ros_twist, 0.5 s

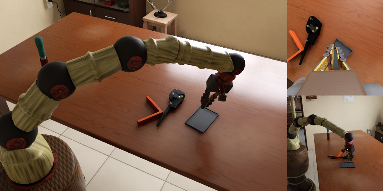R 792 -87 69, -1 33 -94, 83 -52 -19, 8. Base. Camera 56 -720 901, 41 64 -65, 84 -54 0

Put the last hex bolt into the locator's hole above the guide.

twist: {linear: {x: -0.019, y: 0.050, z: 0.004}, angular: {x: 0.48, y: 0.57, z: -1.08}}
gripper: {position: 0.006}
cmd_vel: {linear: {x: 0.000, y: 0.000}, angular: {z: 0.000}}
